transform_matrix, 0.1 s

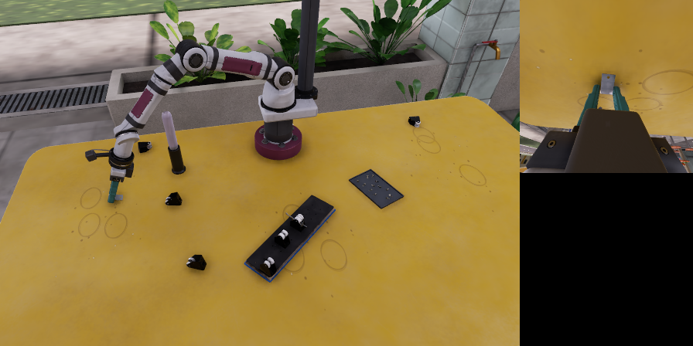R 161 -569 17, 1 -42 -91, 100 2 0, 25. Camera 1053 -237 860, -73 11 -68, 18 98 -2
matrix: -0.014 1.000 0.007 0.161 0.908 0.016 -0.418 -0.569 -0.418 0.000 -0.909 0.017; gripper: 0.025

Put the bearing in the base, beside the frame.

matrix: -0.014 1.000 0.008 0.161 0.908 0.016 -0.418 -0.569 -0.418 0.001 -0.909 0.018; gripper: 0.000
